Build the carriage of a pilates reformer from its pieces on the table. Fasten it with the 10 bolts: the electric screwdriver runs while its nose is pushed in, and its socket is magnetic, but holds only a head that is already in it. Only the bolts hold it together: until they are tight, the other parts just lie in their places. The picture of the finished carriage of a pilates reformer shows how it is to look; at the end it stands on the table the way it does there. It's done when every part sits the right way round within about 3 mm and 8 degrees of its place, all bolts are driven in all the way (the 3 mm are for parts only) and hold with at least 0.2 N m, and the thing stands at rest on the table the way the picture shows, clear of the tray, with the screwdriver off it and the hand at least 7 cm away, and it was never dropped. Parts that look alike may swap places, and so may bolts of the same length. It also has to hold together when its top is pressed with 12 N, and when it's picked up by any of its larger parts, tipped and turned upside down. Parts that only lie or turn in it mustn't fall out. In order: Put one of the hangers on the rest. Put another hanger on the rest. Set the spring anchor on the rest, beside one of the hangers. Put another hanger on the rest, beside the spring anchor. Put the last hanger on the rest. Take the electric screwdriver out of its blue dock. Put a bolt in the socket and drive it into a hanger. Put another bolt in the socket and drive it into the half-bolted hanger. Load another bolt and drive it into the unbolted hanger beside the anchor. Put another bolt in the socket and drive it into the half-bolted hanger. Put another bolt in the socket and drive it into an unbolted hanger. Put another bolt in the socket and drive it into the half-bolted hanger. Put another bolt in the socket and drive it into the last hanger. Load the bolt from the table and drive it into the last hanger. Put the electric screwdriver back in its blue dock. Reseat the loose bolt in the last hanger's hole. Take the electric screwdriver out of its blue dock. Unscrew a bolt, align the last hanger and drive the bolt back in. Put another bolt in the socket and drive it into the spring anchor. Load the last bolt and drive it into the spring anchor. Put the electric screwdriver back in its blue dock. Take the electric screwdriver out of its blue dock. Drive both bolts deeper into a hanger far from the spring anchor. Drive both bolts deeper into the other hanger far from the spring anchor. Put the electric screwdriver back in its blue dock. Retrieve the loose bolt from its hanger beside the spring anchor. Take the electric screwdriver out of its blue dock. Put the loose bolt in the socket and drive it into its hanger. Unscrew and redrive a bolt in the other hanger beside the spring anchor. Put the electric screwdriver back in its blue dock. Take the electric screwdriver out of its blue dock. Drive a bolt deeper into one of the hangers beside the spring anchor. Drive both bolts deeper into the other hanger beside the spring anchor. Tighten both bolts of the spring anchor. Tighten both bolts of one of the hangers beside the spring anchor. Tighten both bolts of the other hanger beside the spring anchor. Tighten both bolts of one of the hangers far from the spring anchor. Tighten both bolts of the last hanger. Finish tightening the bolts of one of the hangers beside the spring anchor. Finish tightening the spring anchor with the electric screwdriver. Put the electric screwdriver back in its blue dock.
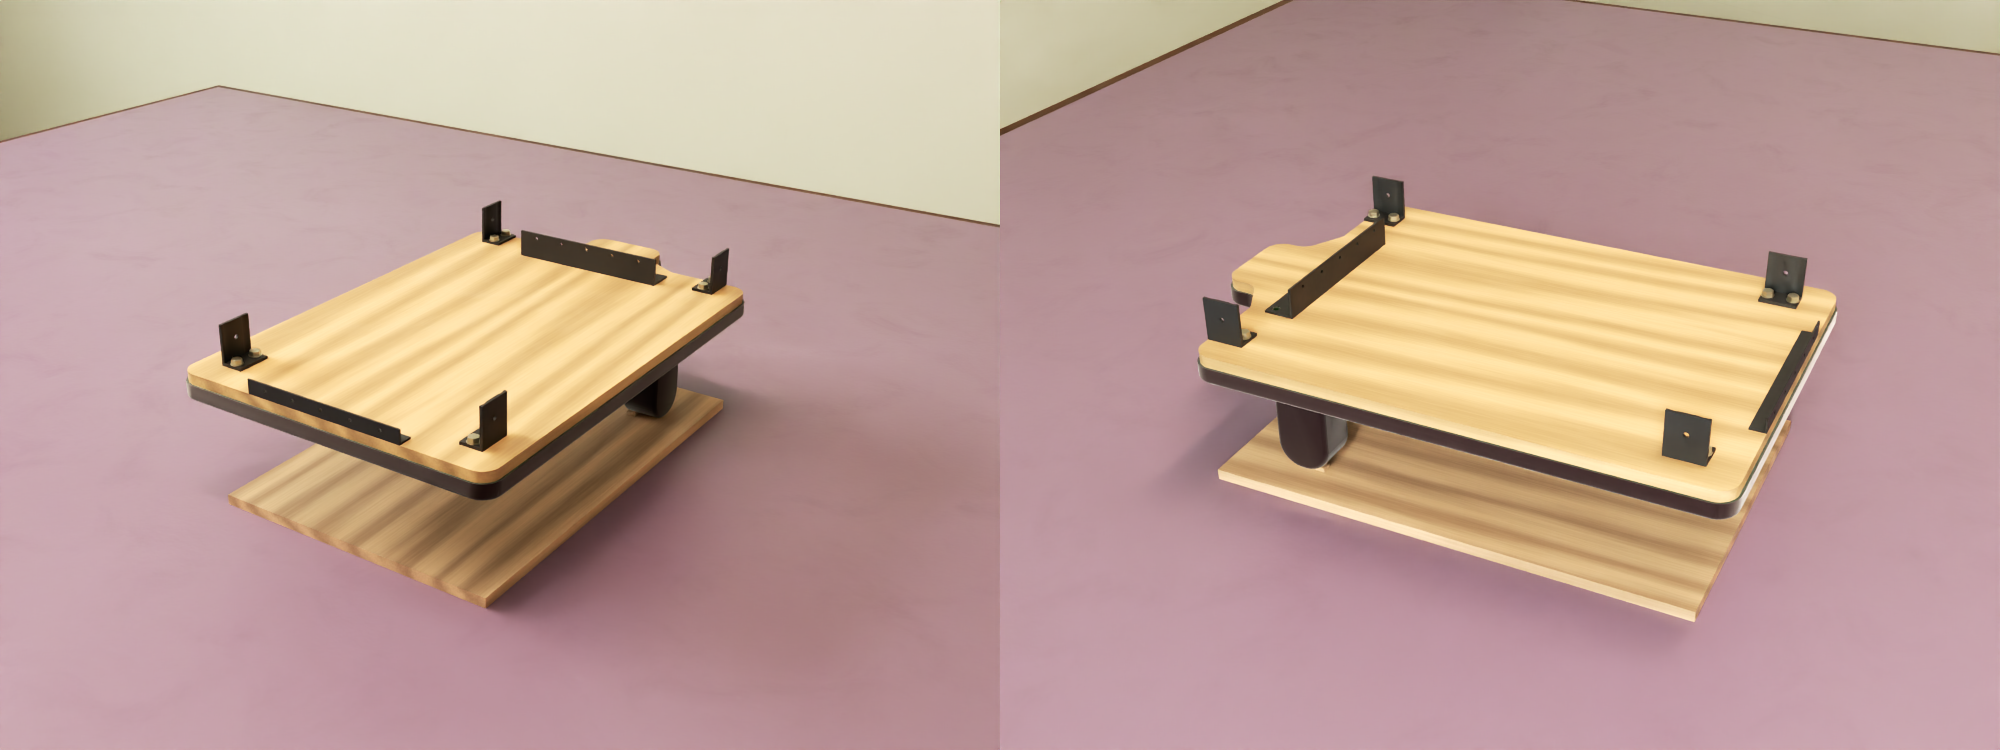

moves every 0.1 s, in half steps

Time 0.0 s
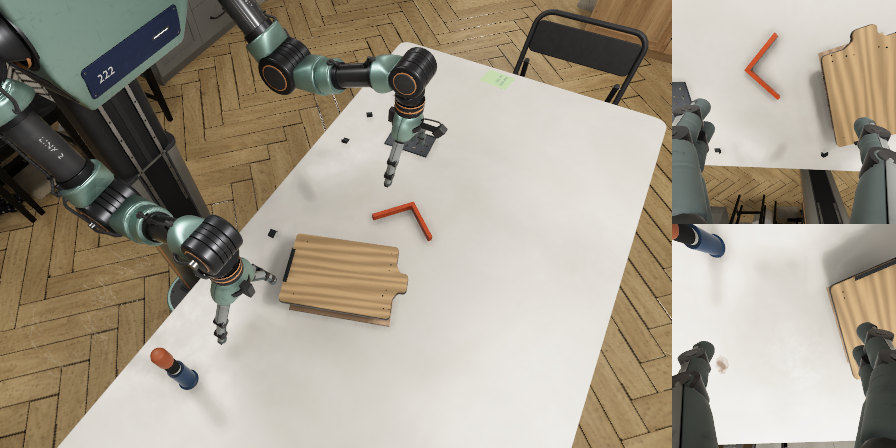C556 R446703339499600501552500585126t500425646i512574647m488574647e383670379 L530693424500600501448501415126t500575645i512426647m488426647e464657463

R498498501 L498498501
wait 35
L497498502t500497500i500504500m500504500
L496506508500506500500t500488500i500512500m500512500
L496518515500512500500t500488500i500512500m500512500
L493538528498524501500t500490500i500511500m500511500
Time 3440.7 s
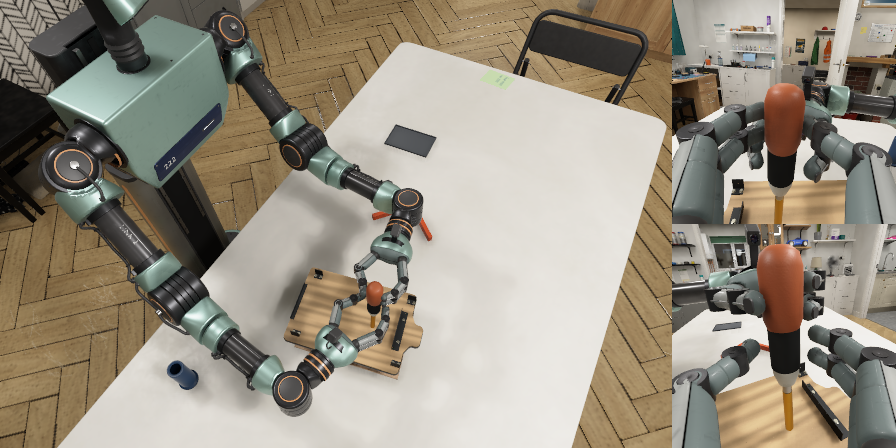C556 R509719345566502575575499434044t500469646i512530647m488530647e407711350 L511708347464497407407500536027t500522644i512478646m488478646e469708451

hold
hold
hold
hold
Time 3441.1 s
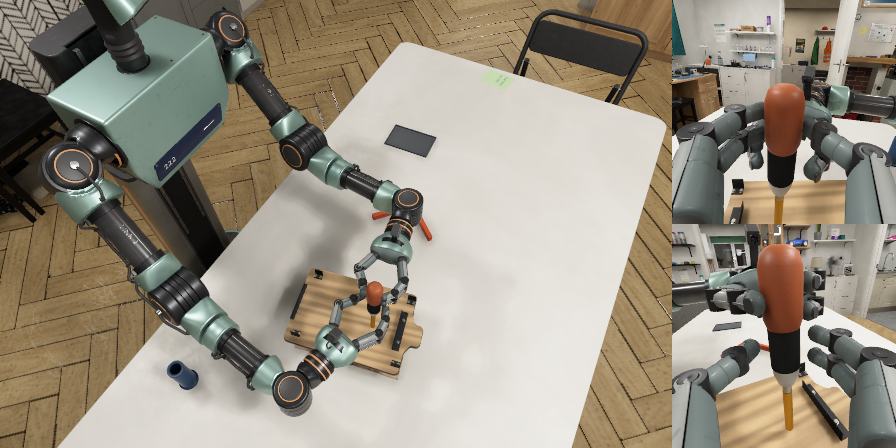C556 R509719345566502575575499434044t500469646i512530647m488530647e407711350 L511708347464497407407500536027t500522644i512478646m488478646e469708451

hold
hold
hold
hold
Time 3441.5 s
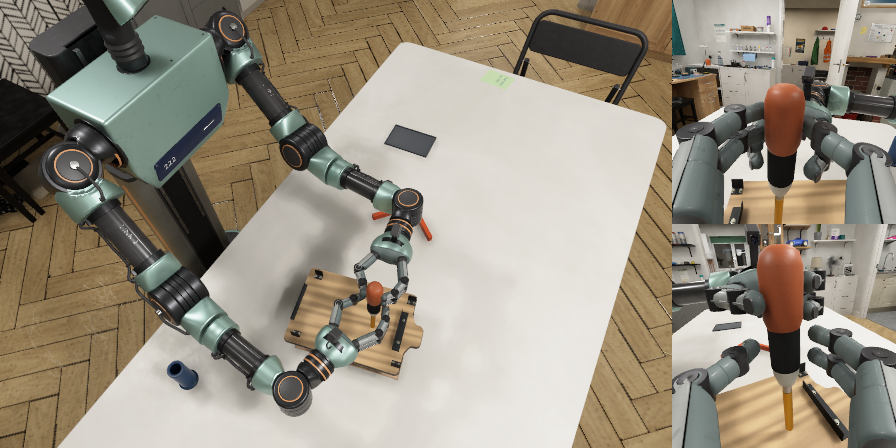C556 R509719345566502575575499434044t500469646i512530647m488530647e407711350 L511708347464497407407500536027t500522644i512478646m488478646e469708451

hold
hold
hold
hold
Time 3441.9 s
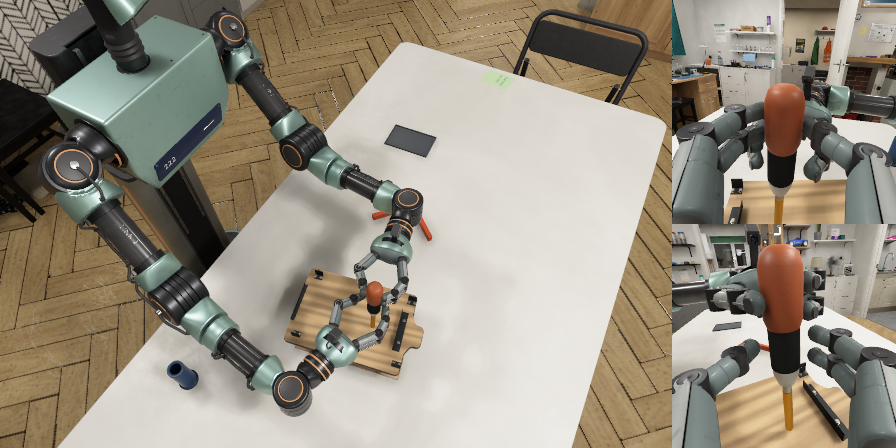C556 R509719345566502575575499434044t500469646i512530647m488530647e407711350 L511708347464497407407500536027t500522644i512478646m488478646e469708451

hold
hold
hold
hold
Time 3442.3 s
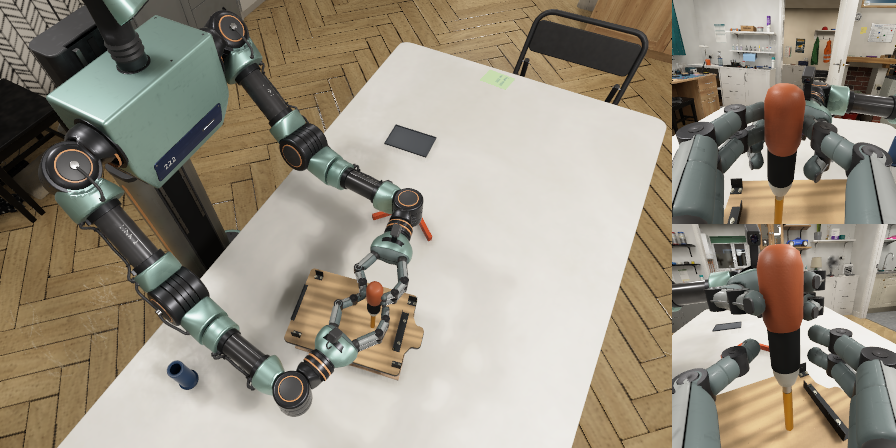C556 R509719345566502575575499434044t500469646i512530647m488530647e407711350 L511708347464497407407500536027t500522644i512478646m488478646e469708451

hold
hold
hold
hold
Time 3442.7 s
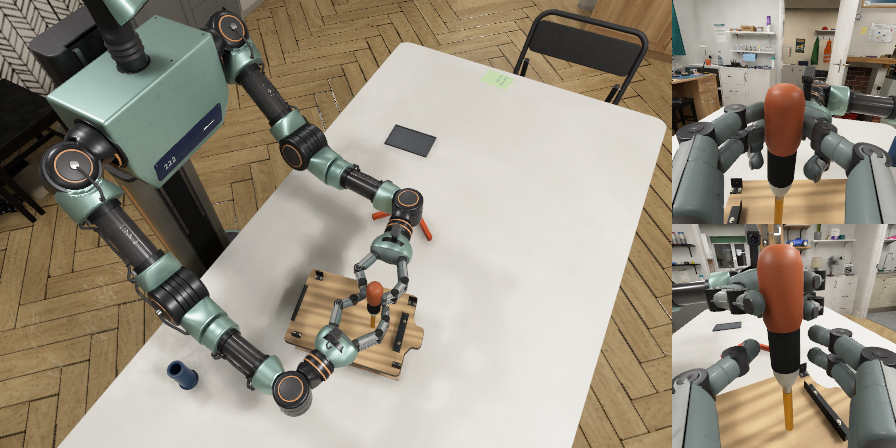C556 R509719345566502575575499434044t500469646i512530647m488530647e407711350 L511708347464497407407500536027t500522644i512478646m488478646e469708451

hold
hold
hold
hold
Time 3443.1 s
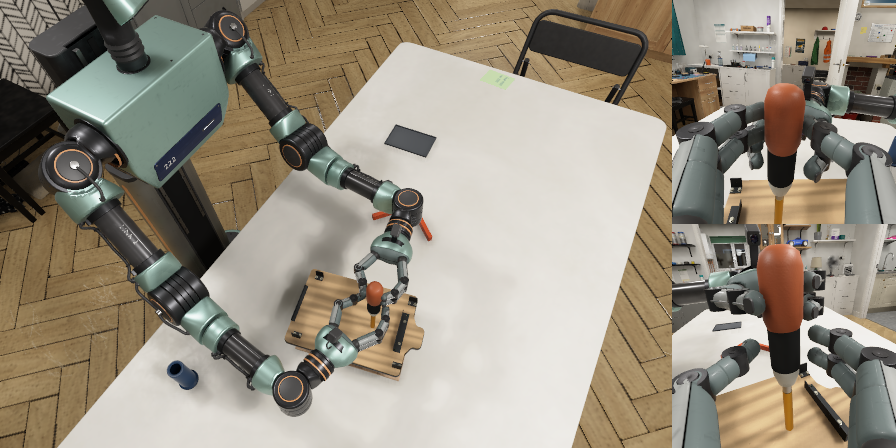C556 R509719345566502575575499434044t500469646i512530647m488530647e407711350 L511708347464497407407500536027t500522644i512478646m488478646e469708451

hold
hold
hold
hold
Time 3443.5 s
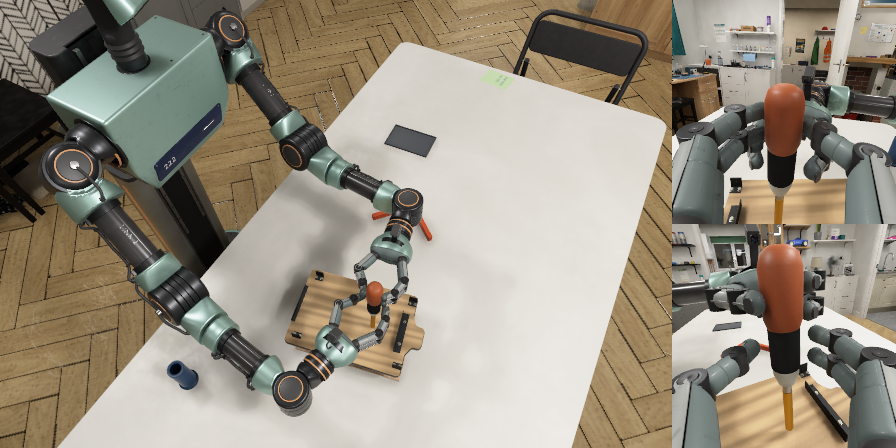C556 R509719345566502575575499434044t500469646i512530647m488530647e407711350 L511708347464497407407500536027t500522644i512478646m488478646e469708451

hold
hold
hold
hold
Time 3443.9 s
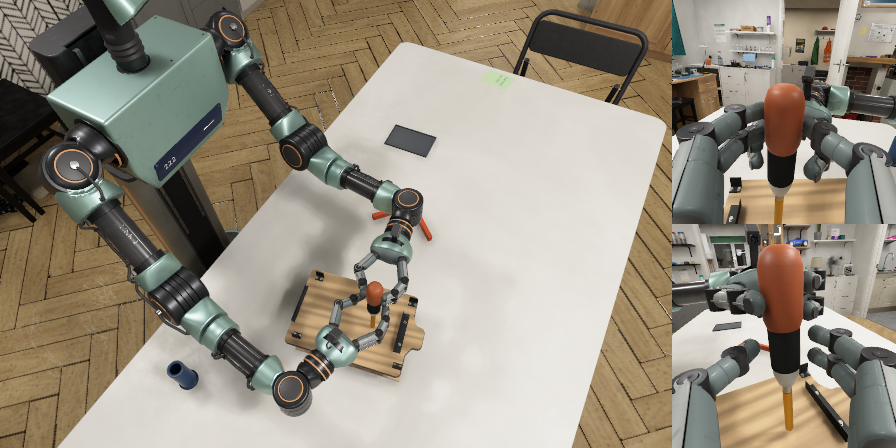C556 R509719345566502575575499434044t500469646i512530647m488530647e407711350 L511708347464497407407500536027t500522644i512478646m488478646e469708451

hold
hold
hold
hold
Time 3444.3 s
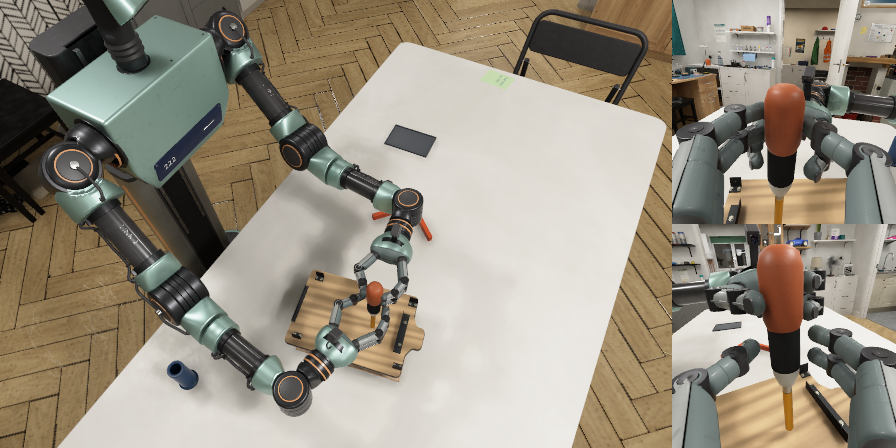C556 R509719345566502575575499434044t500469646i512530647m488530647e407711350 L511708347464497407407500536027t500522644i512478646m488478646e469708451

hold
hold
hold
hold
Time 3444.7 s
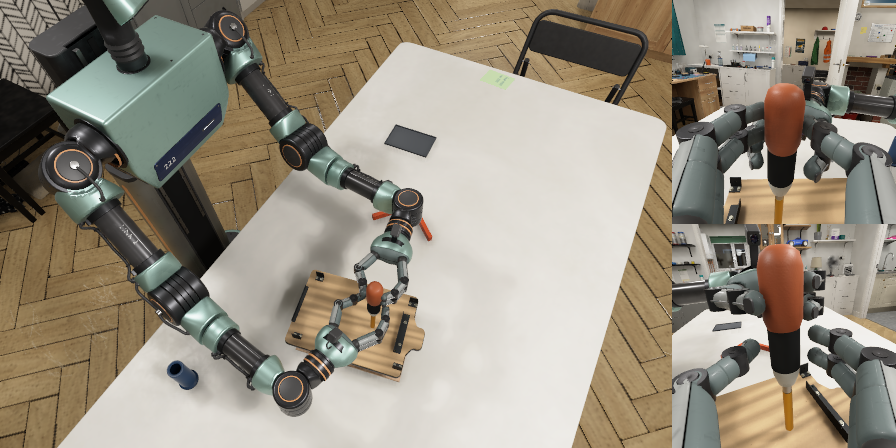C556 R509719345566502575575499434044t500469646i512530647m488530647e407711350 L511708347464497407407500536027t500522644i512478646m488478646e469708451

hold
hold
hold
hold
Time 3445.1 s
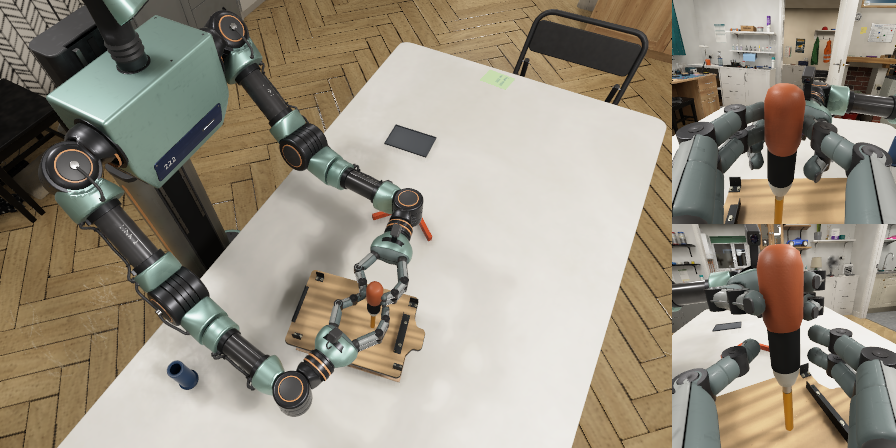C556 R509719345566502575575499434044t500469646i512530647m488530647e407711350 L511708347464497407407500536027t500522644i512478646m488478646e469708451

hold
hold
hold
hold
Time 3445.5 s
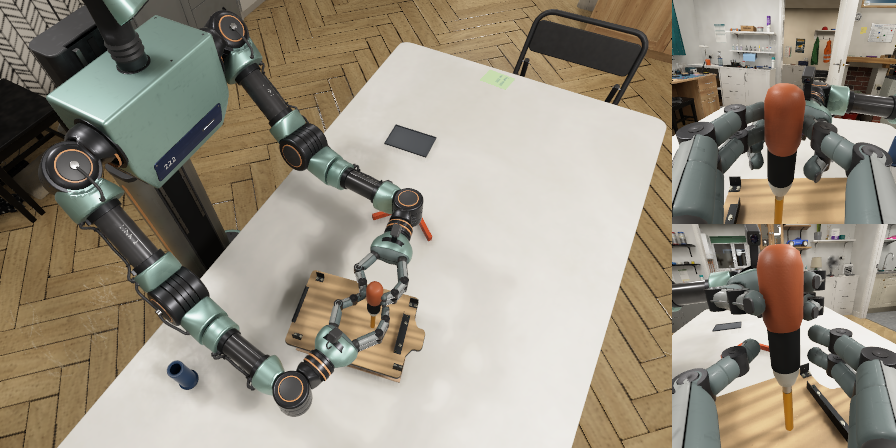C556 R509719345566502575575499434044t500469646i512530647m488530647e407711350 L511708347464497407407500536027t500522644i512478646m488478646e469708451

hold
hold
hold
hold
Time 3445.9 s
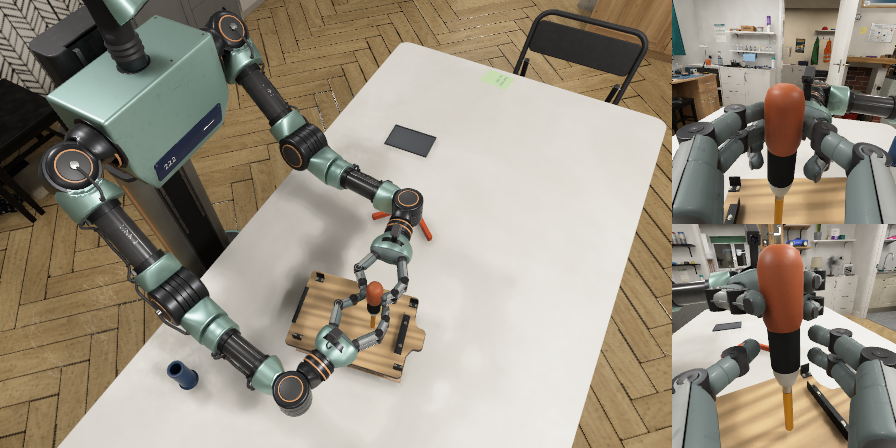C556 R509719345566502575575499434044t500469646i512530647m488530647e407711350 L511708347464497407407500536027t500522644i512478646m488478646e469708451

hold
hold
hold
hold
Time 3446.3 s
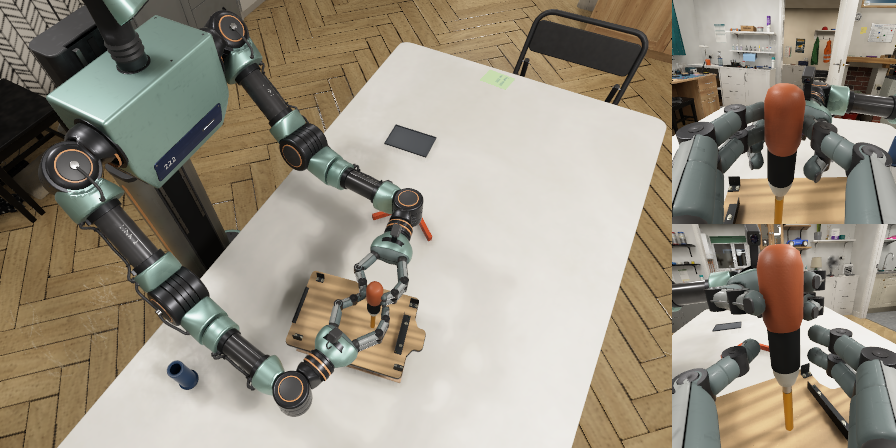C556 R509719345566502575575499434044t500469646i512530647m488530647e407711350 L511708347464497407407500536027t500522644i512478646m488478646e469708451

hold
hold
hold
hold
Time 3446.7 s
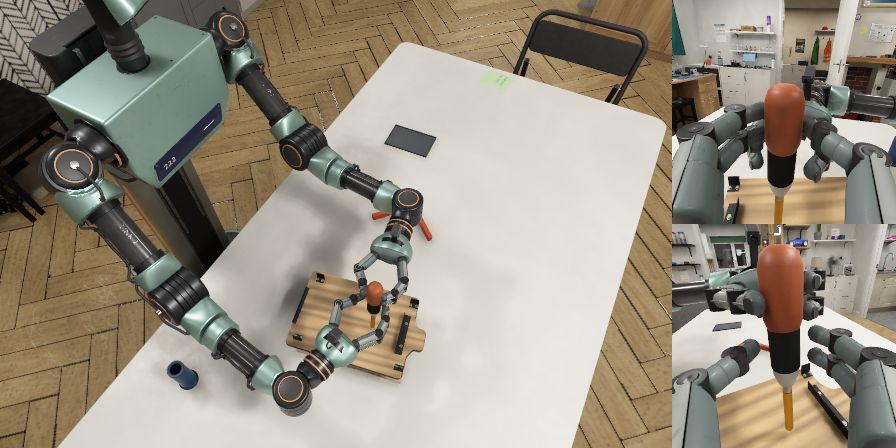C556 R509719345566502575575499434044t500469646i512530647m488530647e407711350 L511708347464497407407500536027t500522644i512478646m488478646e469708451

hold
Rt500496500i500504500m500504500 L497494502
R500486503t500494500i500506500m500506500 L497486502
R500476503 L497476502
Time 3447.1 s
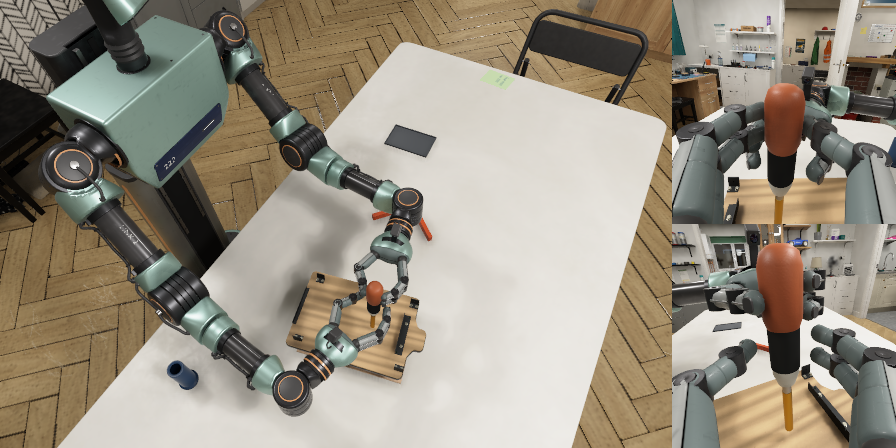C556 R509717345566502575575499434051t500465646i512533647m488533647e407711350 L511707347464497407407500536027t500522644i512478646m488478646e469708451

R500470503 L497468502
R497472502 L497468502
R497480502 L497478502
R497490502
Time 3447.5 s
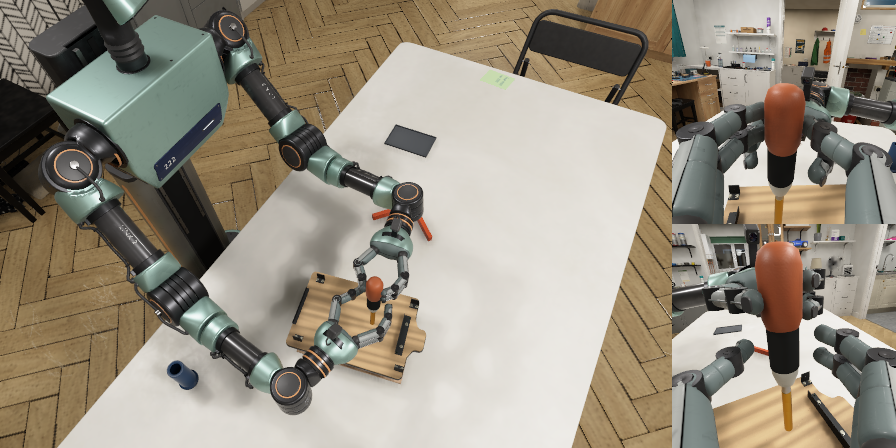C556 R509713345566502575575499434055t500463646i512535647m488535647e407711350 L511702346464497407407500536027t500522644i512478646m488478646e469708450

hold
hold
hold
hold
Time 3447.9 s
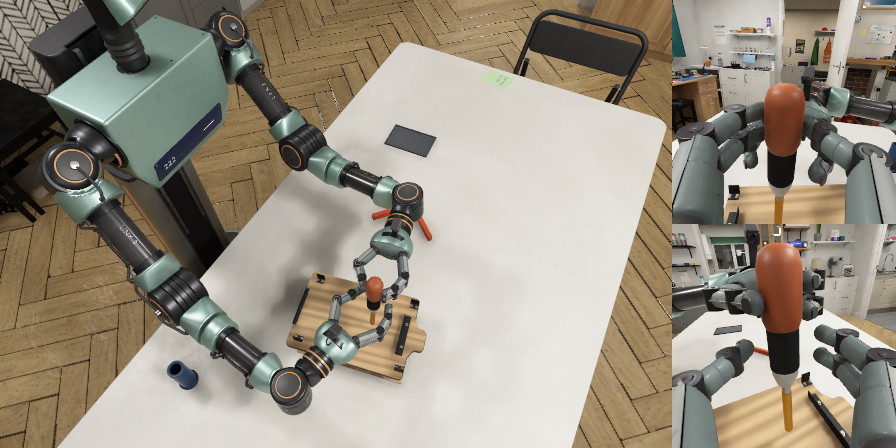C556 R509713345566502575575499434055t500463646i512535647m488535647e407711350 L511702346464497407407500536027t500522644i512478646m488478646e469708450

hold
hold
B500496500
B500483500
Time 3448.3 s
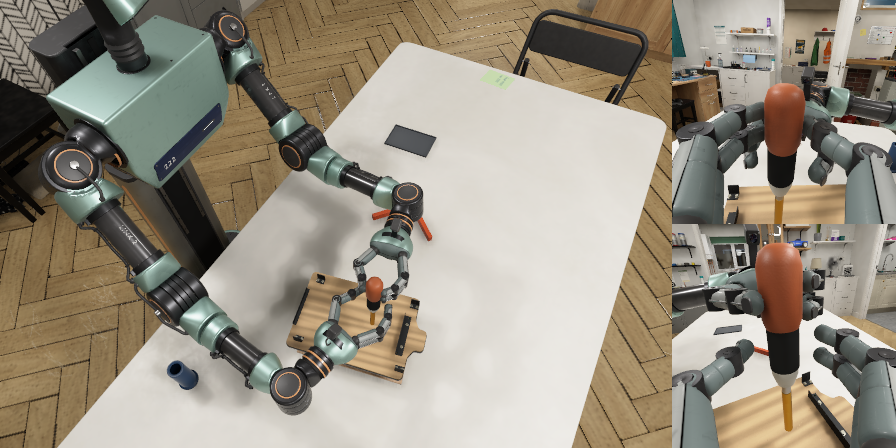C556 R509713344566502575575499434055t500463646i512535647m488535647e407711349 L510702346464496407407500536027t500522644i512478646m488478646e468708450

B500467500
B499454500
B499450500
B499454500
